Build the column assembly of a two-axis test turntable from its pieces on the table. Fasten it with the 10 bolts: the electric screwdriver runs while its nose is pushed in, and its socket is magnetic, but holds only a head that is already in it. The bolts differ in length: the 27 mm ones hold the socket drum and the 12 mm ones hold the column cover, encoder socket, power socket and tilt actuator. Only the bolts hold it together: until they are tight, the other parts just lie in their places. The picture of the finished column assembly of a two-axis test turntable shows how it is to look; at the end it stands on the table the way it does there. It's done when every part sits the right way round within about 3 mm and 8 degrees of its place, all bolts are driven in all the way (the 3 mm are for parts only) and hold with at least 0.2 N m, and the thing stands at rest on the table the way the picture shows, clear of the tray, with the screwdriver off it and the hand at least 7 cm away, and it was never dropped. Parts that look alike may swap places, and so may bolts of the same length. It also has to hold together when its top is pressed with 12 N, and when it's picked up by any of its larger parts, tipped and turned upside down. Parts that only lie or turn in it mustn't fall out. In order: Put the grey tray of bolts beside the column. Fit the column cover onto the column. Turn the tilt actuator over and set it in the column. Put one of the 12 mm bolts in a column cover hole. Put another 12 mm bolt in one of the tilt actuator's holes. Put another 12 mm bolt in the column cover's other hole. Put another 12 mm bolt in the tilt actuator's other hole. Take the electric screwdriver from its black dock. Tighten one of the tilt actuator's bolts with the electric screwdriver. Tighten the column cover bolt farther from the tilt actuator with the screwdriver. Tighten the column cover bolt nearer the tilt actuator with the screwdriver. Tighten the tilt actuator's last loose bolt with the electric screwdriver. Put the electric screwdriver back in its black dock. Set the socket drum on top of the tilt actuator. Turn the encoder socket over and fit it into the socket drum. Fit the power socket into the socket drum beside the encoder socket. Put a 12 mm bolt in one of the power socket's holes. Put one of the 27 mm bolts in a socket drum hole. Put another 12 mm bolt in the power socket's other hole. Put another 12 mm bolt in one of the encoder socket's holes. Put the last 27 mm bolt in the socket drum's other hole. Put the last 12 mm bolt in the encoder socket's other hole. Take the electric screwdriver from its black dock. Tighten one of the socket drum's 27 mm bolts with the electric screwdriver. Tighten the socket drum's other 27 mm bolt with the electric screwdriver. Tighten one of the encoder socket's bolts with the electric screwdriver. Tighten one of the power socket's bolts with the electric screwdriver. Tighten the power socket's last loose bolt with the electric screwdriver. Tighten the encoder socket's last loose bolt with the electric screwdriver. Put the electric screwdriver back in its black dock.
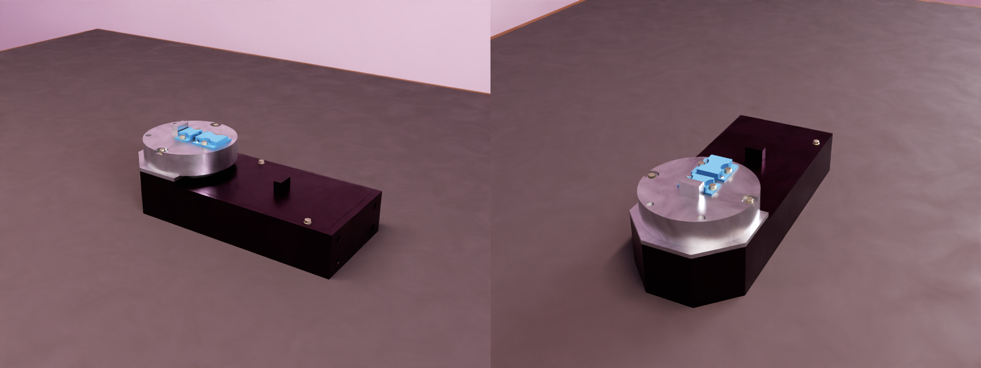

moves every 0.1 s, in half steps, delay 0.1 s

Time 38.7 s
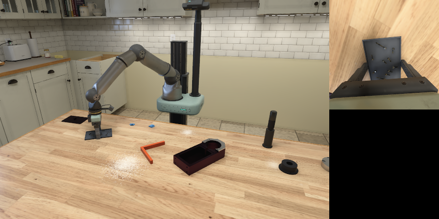C523 R404650528500600500525500403096e460544581

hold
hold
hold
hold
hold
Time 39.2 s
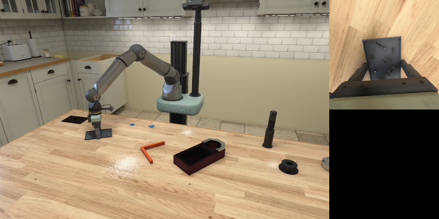C523 R404650528500600500525500403096e459544581

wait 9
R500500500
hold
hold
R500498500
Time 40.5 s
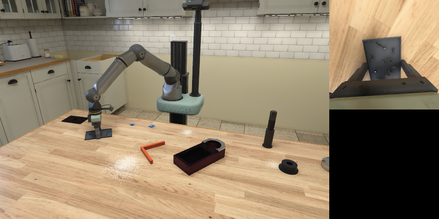C523 R404650528500600500525500403096e459544582

R500496500
R500492500
R500488500
R504480498
R513472498
R523464497
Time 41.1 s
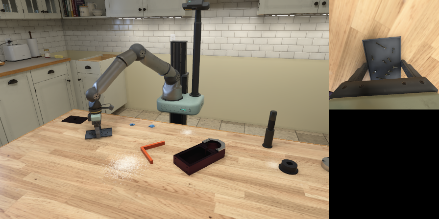C523 R406647528501600500524500403096e461542582

R532464497
R543468496
R555470494
R565472496
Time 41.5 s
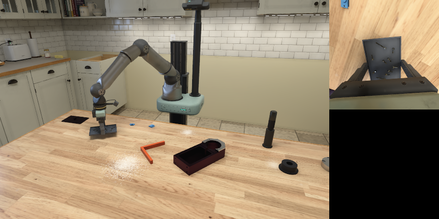C523 R415641527500600500524500403096e467535583

R572476495
R575478493
R580480493
R580482493
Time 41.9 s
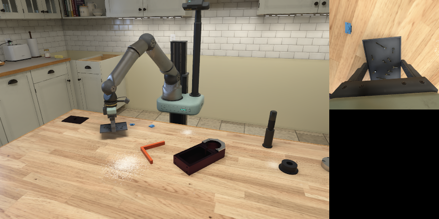C523 R434637526500600500524500403096e477528585

R577486492
R577488492
R580490493
R580490493
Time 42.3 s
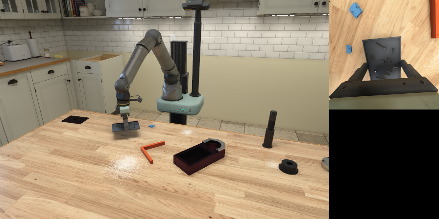C523 R452636524500600500524500403096e486523586

R580492493
R580492493
R580492495
R578492494
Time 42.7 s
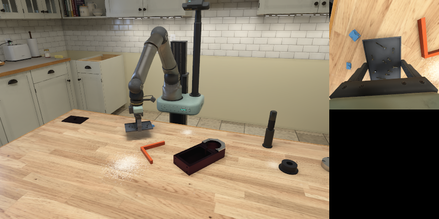C523 R467635523500600500524500403096e495520587

R578494494
R578496494
R580496493e526494502
R577498492
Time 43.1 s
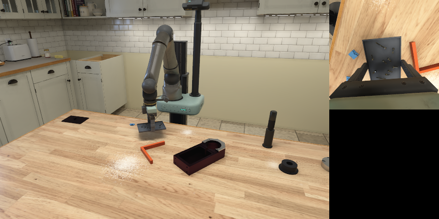C523 R485636521500600500524500403096e502518587

R578500494497500499500
R578500494
R576500495
R575504493
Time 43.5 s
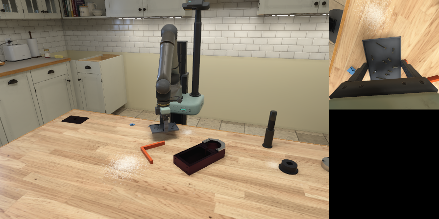C523 R502637520500600499524499403096e509518587

R578508494
R573510494
R566512493
R558514495
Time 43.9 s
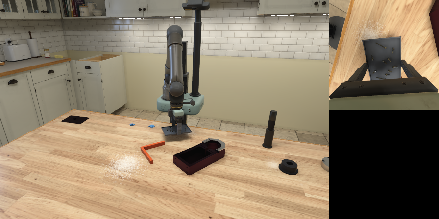C523 R520641518500600499524499403096e516520584

R547518496
R537516497
R524514499
R515512499
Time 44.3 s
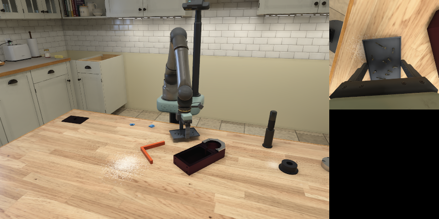C523 R527646517500600499524499403096e521523581

R506506499
R502504499
R500502500
R500500500
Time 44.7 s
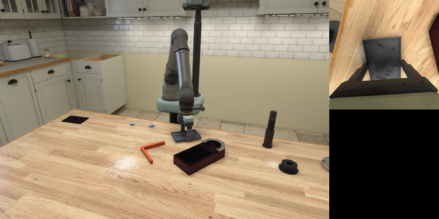C523 R528648517500600499524499403096e521524579

hold
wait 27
R500496500
R500500500
R500502500
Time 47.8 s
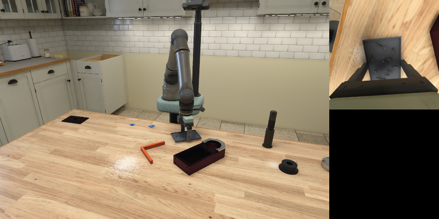C523 R528649517500600499524499403096e521524579

R498500501
R501500502
R501500502
R500500500
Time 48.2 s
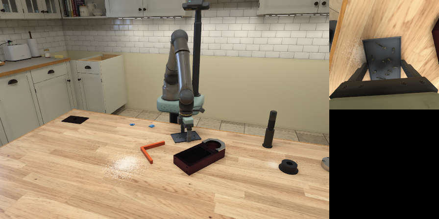C523 R528650517500600499524499403096e522525578

hold
hold
hold
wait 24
R500504500498500501514
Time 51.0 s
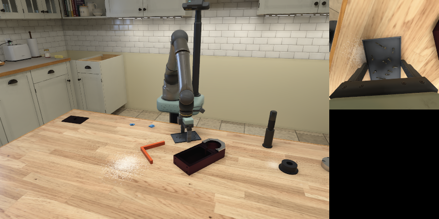C523 R528650517500600500524500403096e522525578

hold
hold
hold
hold
hold
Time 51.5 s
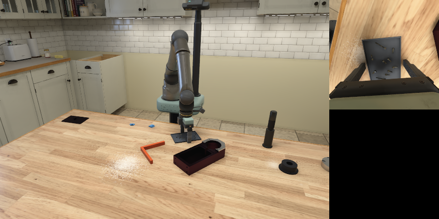C523 R528650517500600499524499403110e522525578

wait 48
R500502500
R500498500
R498492501
R493486504500498500500
R485480506
R471476510500496500500
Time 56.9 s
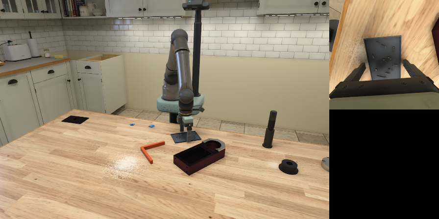C523 R525647518500600499525499403110e521523580

R456476516500492500500
R438478520500490500500
R423478526500488500500
R413480531502486499500
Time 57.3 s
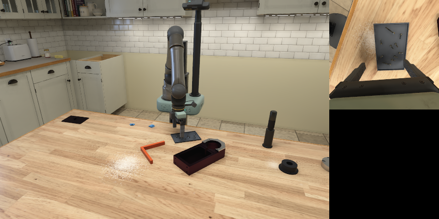C523 R510641523500600499534499406110e513519585

R409484533502486499460
R407488534500486500460
R406488535500484500460
R405490533501484502460
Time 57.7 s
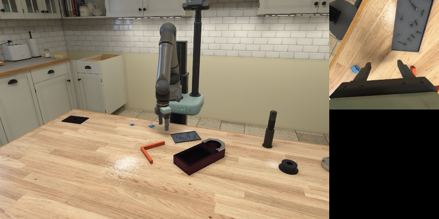C523 R489639531501600499545499411052e503515591

R405492533501484502460
R405492533500484500488
R405492533500484500500
R405494533503484501500
